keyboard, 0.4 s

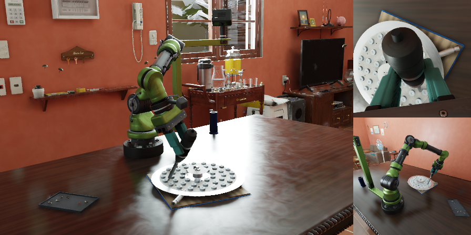R 9 308 1016, 40 92 2, -57 26 -78, 37. Camera 1228, -1 21 98, 100 3 0

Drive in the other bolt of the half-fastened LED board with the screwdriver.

> a1 f5 w4 x37
